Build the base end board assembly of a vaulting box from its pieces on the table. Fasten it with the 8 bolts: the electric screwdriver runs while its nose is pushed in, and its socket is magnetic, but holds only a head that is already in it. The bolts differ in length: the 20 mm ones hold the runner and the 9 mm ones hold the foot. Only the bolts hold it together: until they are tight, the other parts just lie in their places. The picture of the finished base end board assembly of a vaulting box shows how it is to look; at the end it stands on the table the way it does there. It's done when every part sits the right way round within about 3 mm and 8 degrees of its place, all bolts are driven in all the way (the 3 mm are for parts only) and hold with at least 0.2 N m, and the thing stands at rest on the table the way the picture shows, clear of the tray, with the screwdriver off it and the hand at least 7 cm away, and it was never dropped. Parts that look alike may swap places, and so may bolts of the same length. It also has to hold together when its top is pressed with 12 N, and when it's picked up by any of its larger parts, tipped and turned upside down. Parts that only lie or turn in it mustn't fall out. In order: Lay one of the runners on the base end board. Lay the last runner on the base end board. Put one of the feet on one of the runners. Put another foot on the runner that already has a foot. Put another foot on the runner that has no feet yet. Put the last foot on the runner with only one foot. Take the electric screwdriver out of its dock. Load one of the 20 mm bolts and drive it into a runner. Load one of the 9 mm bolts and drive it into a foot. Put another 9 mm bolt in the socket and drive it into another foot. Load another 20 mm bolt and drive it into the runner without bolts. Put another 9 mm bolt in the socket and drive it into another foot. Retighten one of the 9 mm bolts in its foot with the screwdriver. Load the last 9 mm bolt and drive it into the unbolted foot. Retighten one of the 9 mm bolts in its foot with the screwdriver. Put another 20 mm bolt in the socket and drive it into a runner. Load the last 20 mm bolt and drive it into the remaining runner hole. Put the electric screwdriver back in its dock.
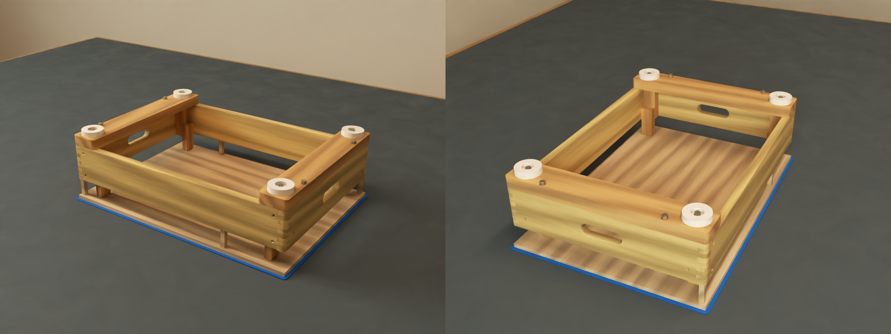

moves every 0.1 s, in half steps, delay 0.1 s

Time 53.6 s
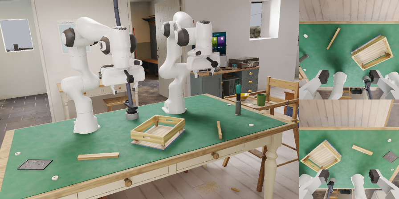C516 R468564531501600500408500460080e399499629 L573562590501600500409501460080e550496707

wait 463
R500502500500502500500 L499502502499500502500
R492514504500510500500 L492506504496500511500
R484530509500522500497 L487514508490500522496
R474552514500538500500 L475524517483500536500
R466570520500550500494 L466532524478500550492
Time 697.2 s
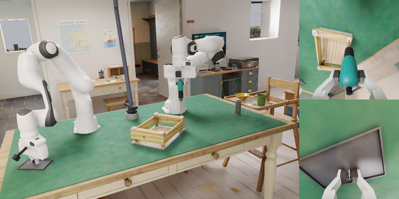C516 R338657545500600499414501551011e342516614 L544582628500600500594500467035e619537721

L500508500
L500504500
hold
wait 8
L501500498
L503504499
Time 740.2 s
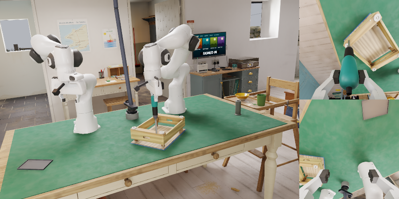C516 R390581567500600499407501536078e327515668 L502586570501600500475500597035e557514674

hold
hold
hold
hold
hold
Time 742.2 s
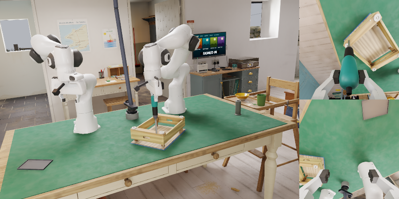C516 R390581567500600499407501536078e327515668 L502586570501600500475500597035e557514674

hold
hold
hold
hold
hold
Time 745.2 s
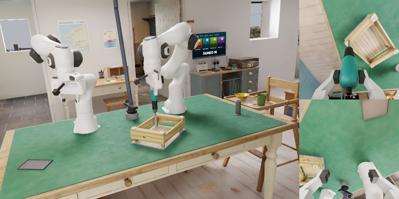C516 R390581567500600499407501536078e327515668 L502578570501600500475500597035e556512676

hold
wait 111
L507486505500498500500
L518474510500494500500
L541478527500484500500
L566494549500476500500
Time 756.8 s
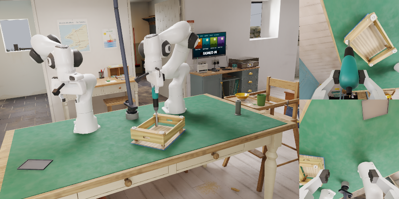C516 R390581567500600499407501536078e327515668 L506574573501600500470500595035e556509680

L582498561500472500500
L588496569500470500500
L592496570500468500500
L594498571500468500500
L592496570503468499500
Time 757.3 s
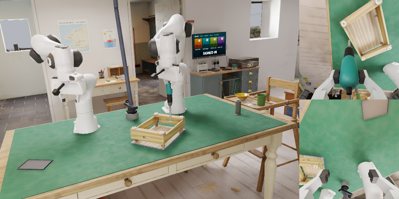C516 R390581567500600499407501536078e327515668 L528574590500600499445500584035e545496706

L592492569501468498500
L591492566501468498500e417502560
L589494565501468498500
L589498567501468498500
L587498571500468500500
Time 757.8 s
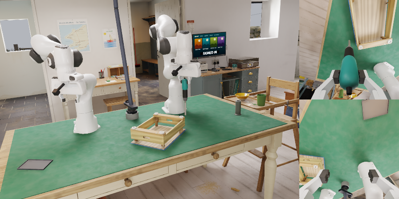C516 R390581567500600499407501536078e327515668 L552574607500600499423501564035e526496722

L585496572502468501500e459510532
L585496572503468499500
L585494570501468498500
L586494568501468498500
L586494568503470499500e480508508
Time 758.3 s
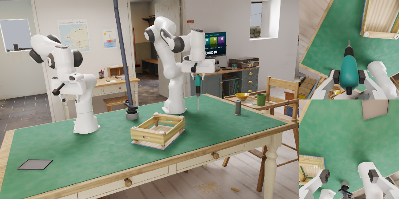C516 R390581567500600499407501536078e327515668 L575573626500600499408500539035e517498729

L584498570503470499500
L588500569500468500500
L591500568500468500500e497500490
L591500566502468501500
L588502563503468499500
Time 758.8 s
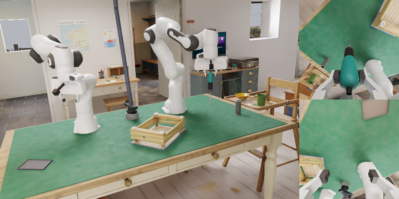C516 R390581567500600499407501536078e327515668 L598573644500600500401500511035e515499728

L589498565503468499500
L588492569501468498500e516494480
L591490572500468500500
L592490570500470500500
L591494568502470501500
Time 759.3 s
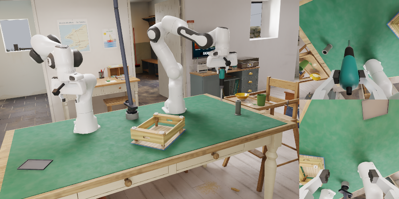C516 R390581567500600499407501536078e327515668 L622572662499600500402499482035e522497723

L587494565501468498500e541490480
L585498566501468498500
L586498568501468498500
L587500567502470501500
L586502562500470500500
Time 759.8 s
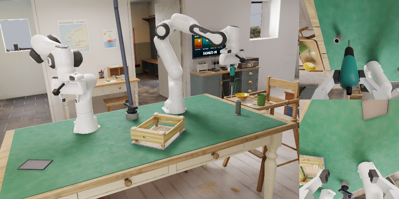C516 R390581567500600499407501536078e327515668 L645571680499600501411500454035e535494720

L571510552501476498500
L549518541501482498500
L527524520501490498500
L511524504
L503516497
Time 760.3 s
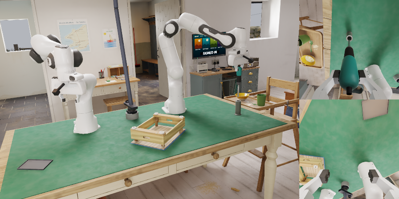C516 R390581567500600499407501536078e327515668 L656576689500600501419500442035e546493720

hold
hold
hold
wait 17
L498504499
L497518497
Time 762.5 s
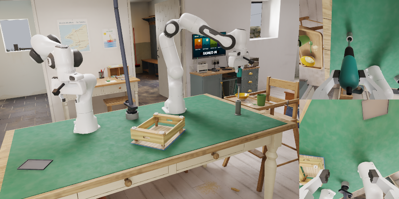C516 R390581567500600499407501536078e327515668 L657578688500600501419500442035e546493720

L498532495
L499544496
L501550498
L500552500
L498552499
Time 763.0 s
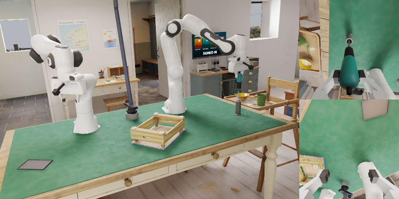C516 R390581567500600499407501536078e327515668 L656589688500600501418500442035e551493720

L498552499
L499552497
L499550497
L499544497
L500534500
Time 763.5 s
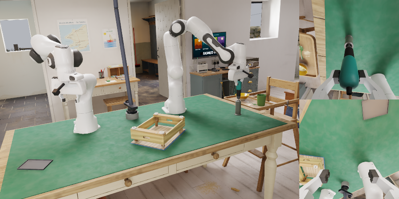C516 R390581567500600499407501536078e327515668 L656603687500600501418500442035e558494720

L500520500
L500510500
L500504500
L500502500
L500502500
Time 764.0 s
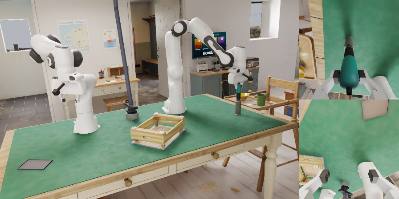C516 R390581567500600499407501536078e327515668 L656607687500600501419501442035e561494720

hold
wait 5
L500498500500500500535
L500500500
hold
hold
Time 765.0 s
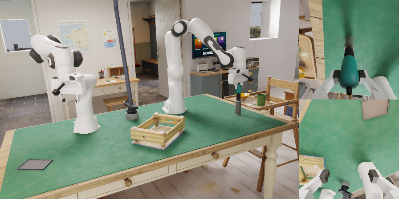C516 R390581567500600499407501536078e327515668 L656607687500600501418501442049e561495720

hold
hold
hold
L498488499
L497470501500500500506
L500444500
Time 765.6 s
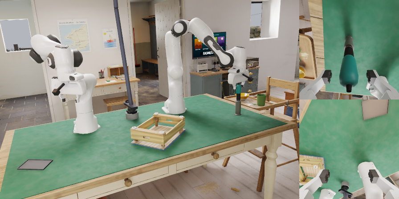C516 R390581567500600499407501536078e327515668 L656605687500600501418501442070e559494720

L500424500499500502509e453496494
L501416498
L501424498
L500444500
L500460500
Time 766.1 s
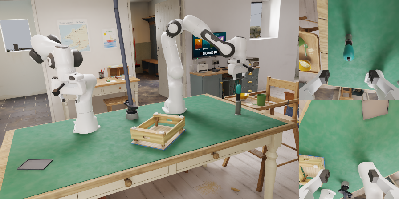C516 R390581567500600499407501536078e327515668 L656586687500600500418500442079e548493720

L500478500
hold
hold
hold
hold
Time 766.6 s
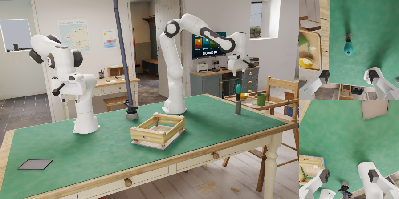C516 R390581567500600499407501536078e327515668 L656582687500600501418500442079e547493720

hold
hold
hold
hold
hold
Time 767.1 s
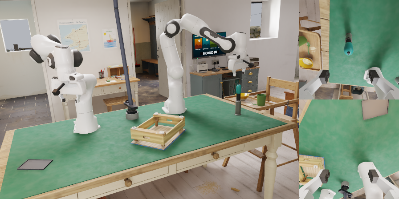C516 R390581567500600499407501536078e327515668 L656582687500600501418500442079e548493720

hold
hold
hold
hold
hold
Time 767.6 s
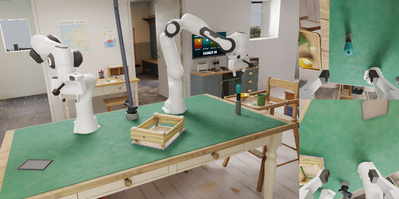C516 R390581567500600499407501536078e327515668 L656582687500600501418500442079e548493720

done
